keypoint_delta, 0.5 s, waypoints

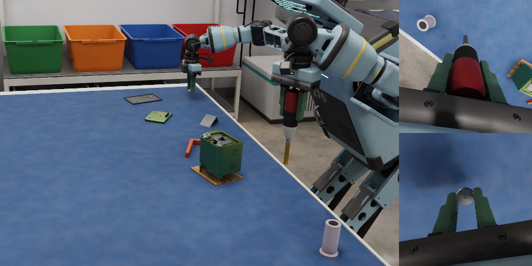R 0 751 2422, 1 100 0, 41 0 -91, 24. L 252 453 1294, 0 100 0, -75 0 66, 37. Base. Camera 807, 2 37 93, 100 -5 0

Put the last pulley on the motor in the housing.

R519471321512501460507498513 L500499500528499476473500525 B500500500
